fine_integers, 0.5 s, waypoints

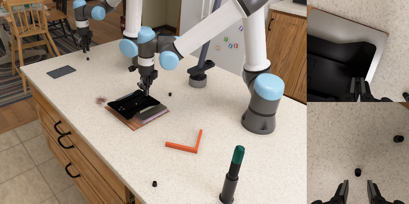R 326 -681 81, -1 0 -100, -87 -50 0, 32. L 347 -36 78, 0 0 -100, -94 -33 0, 6. Camera 1036 817 761, -54 -62 -57, -76 65 1
32617,-68057,8068,-27195,15702,105,3217,34682,-3585,7761,25612,-18125,21,603

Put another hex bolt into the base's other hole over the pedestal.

32617,-68058,8071,-27193,15702,100,3216,34729,-3613,7620,25608,-18121,44,2103
